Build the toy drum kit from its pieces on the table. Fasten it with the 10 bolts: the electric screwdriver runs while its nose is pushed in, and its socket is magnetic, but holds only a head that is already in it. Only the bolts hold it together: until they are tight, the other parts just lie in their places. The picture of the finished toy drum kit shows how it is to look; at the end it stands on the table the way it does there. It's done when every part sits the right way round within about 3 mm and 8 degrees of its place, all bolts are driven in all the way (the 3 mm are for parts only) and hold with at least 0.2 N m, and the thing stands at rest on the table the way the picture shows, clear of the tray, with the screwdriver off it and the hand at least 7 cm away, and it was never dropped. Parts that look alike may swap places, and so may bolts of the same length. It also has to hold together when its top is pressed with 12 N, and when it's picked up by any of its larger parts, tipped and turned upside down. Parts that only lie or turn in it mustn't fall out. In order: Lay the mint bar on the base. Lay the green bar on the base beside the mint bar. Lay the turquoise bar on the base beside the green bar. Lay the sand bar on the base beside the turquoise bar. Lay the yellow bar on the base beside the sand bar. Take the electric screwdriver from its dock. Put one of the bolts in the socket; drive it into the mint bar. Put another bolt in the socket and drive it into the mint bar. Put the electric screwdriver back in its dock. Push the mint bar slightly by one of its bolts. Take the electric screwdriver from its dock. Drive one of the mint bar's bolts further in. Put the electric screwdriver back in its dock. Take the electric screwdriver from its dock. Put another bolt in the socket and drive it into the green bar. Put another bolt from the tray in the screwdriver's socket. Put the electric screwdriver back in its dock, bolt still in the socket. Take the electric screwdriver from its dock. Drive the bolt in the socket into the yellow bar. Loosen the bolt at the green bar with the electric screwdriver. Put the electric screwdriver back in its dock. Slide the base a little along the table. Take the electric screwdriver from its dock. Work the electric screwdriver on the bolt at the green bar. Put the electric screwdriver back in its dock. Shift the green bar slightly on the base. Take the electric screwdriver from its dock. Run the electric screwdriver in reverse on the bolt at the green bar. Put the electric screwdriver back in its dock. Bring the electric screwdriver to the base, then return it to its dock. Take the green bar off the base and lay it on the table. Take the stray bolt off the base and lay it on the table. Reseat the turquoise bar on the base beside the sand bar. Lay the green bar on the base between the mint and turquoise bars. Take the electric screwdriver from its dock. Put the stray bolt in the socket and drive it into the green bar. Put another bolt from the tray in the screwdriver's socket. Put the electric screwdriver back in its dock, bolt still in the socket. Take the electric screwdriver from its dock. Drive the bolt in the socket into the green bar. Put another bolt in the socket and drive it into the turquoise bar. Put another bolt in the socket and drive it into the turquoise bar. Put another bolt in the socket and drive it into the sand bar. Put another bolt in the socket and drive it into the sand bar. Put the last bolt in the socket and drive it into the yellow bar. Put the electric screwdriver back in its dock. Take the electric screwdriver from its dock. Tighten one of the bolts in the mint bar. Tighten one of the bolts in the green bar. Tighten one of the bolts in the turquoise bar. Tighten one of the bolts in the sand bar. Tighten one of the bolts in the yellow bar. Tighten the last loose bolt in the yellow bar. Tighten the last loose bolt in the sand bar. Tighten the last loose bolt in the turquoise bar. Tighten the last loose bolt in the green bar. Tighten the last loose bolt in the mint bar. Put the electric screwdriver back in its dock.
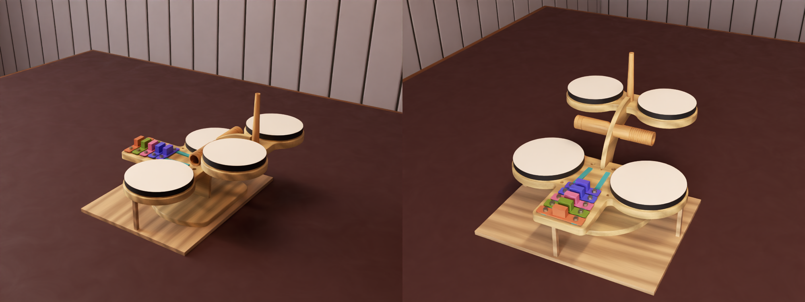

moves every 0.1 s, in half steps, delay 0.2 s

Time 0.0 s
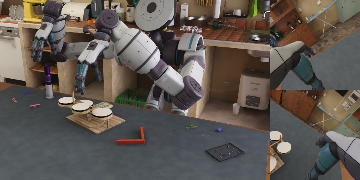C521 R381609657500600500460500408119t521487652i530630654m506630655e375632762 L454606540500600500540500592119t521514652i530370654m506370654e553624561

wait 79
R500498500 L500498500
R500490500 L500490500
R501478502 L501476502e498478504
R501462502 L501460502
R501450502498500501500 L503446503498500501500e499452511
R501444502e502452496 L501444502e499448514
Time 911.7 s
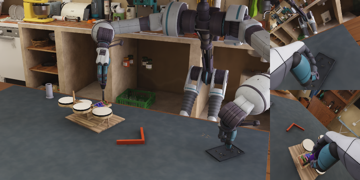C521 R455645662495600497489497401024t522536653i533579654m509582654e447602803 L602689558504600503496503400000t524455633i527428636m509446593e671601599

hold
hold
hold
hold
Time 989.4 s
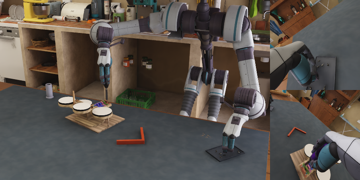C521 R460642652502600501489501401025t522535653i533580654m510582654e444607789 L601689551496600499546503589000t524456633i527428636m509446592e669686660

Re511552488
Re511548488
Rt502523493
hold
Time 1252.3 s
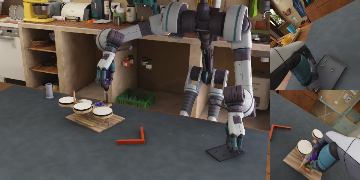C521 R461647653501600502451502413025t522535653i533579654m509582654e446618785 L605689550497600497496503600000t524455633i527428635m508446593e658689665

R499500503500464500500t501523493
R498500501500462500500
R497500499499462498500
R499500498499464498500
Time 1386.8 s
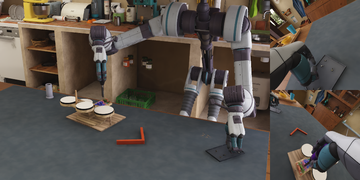C521 R455640659501600495495496400025t522535653i533578654m509582654e453630792 L605689550497600497496503600000t524455633i527428635m508446593e658689665

hold
Rt500522493
hold
hold
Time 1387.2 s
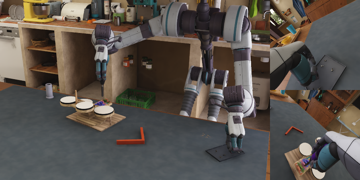C521 R455640659499600496489496401025t522535653i533578654m509582654e453630793 L605689550497600497496503600000t524455633i527428635m508446593e658689665

hold
Rt501523493
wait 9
Rt500522493
hold
hold
hold
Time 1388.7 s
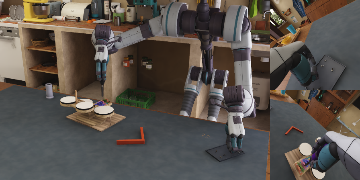C521 R455640659499600496489496401025t521535653i533578654m509582654e453630793 L605689550497600497496503600000t524455633i527428635m508446593e658689665

hold
Rt501523493
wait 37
Rt502522494
hold
hold
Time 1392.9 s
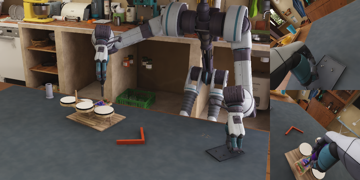C521 R455640659499600496489496401025t521535653i533578654m509582654e453630793 L605689550497600497496503600000t524455633i527428635m508446593e658689665

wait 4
Rt501522494
hold
Rm500487495
hold
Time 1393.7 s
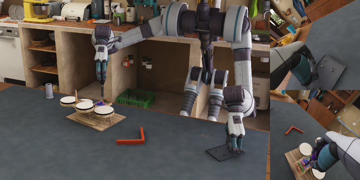C521 R455640659499600496489496401025t522535653i533578654m509581654e453630793 L605689550497600497496503600000t524455633i527428635m508446593e658689665

Rt500521494
hold
Ri499493498
hold
hold
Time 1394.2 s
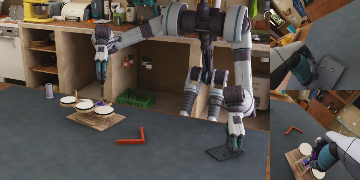C521 R455640659499600496489496401025t521535653i533578654m509582654e453630793 L605689550497600497496503600000t524455633i527428635m508446593e658689665

hold
hold
Rt501520494m499488495
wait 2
Rt501521494m500487495
hold
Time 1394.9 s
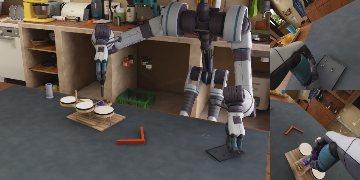C521 R455640659499600496489496401025t521535653i534578654m508582654e453630793 L605689550497600497496503600000t524455633i527428635m508446593e658689665

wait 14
R504502502
R509506504
R516512507
R517514508m500488495
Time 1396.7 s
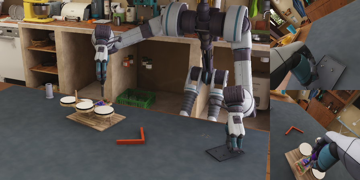C521 R456641660499600496489496401025t521535653i534578654m509582654e453630793 L605689550497600497496503600000t524455633i527428635m508446593e658689665

R511512507
R504508502
hold
hold
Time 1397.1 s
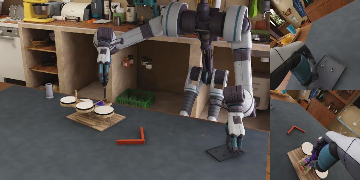C521 R458643661499600496489495401025t521535653i534578654m509582654e454631795 L605689550497600497496503600000t524455633i527428635m508446593e658689665

R503498501
hold
hold
R500498500
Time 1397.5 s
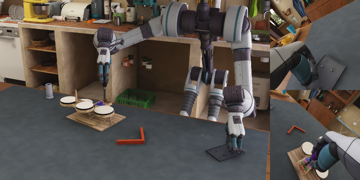C521 R458644661499600496489496401025t521535653i534578654m509582654e454631795 L605689550497600497496503600000t524455633i527428635m508446593e658689665

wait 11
R500498500
R500500500
hold
R500500500
R500500500
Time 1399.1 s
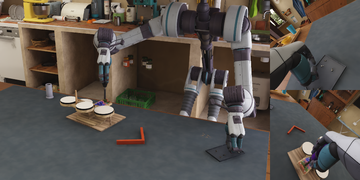C521 R458644661499600496489496401025t521535653i534578654m509582654e454632795 L605689550497600497496503600000t524455633i527428635m508446593e658689665

R500502500
hold
R500500500
hold
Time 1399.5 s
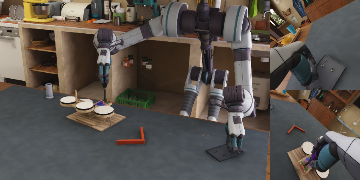C521 R458645661499600496489496401025t521535653i534578654m509582654e455632795 L605689550497600497496503600000t524455633i527428635m508446593e658689665

R501500502
R501500502
R500500500
hold
hold
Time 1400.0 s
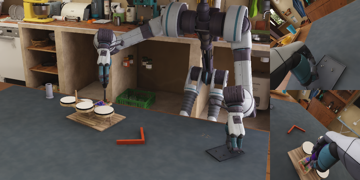C521 R458645661499600496489496401025t521535653i534578654m509582654e455632795 L605689550497600497496503600000t524455633i527428635m508446593e658689665

hold
hold
Re487464513
hold
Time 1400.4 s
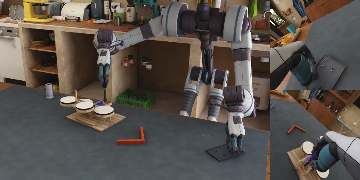C521 R458645661499600496489496401025t521535653i534578654m509582654e455632795 L605689550497600497496503600000t524455633i527428635m508446593e658689665

hold
R502500499
hold
R500500500
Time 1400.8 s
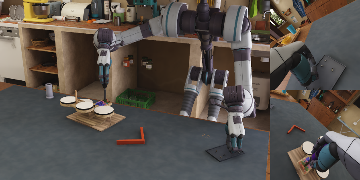C521 R458645661499600496489496401025t521535653i534578654m509582654e453628797 L605689550497600497496503600000t524455633i527428635m508446593e658690665

hold
hold
hold
hold
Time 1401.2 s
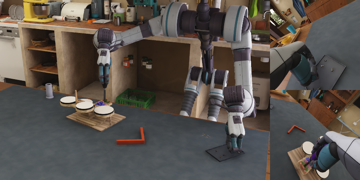C521 R458645661499600496489496401025t521535653i534578654m509582654e453628797 L605689550497600497496503600000t524455633i527428635m508446593e658690665

hold
hold
Re494480506
hold
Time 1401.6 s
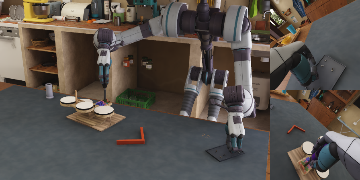C521 R458645661499600496489496401025t521535653i534578654m509582654e453628797 L605689550497600497496503600000t524455633i527428635m508446593e658690665

hold
hold
hold
Ri498492497
